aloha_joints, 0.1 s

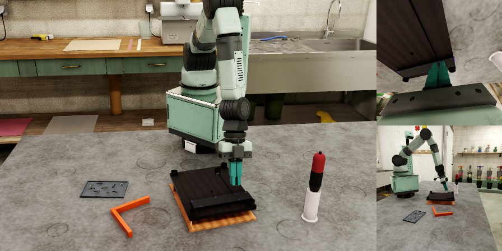R joints -50 45 4 120 54 -7 -50, 300 346 99, 25 23 -94, -73 68 -3, 6. Camera 1141 840 712, -71 -58 -40, -63 78 0
[-0.873, 0.788, 0.065, 2.088, 0.948, -0.131, -0.878, 0.06]

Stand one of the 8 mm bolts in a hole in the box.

[-0.823, 0.829, 0.112, 2.073, 0.902, -0.156, -0.875, 0.00]
